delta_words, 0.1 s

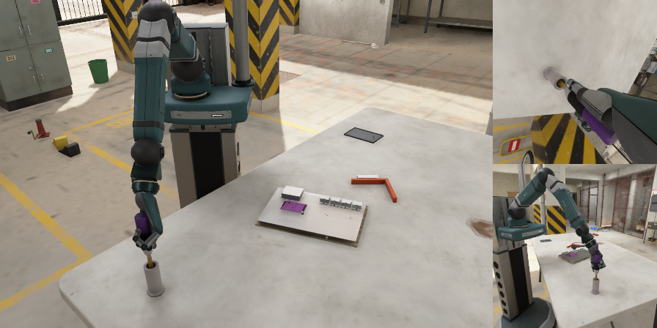R -309 639 775, -63 52 -58, 74 62 -25, 0, tips 72 92 78, 22 48 84, 5 41 72. Base. Camera 815, -2 48 88, 100 4 0

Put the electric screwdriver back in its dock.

R right 2 down 16 away 1 tipaway 0t492504501i500499494m500502494 B500500500
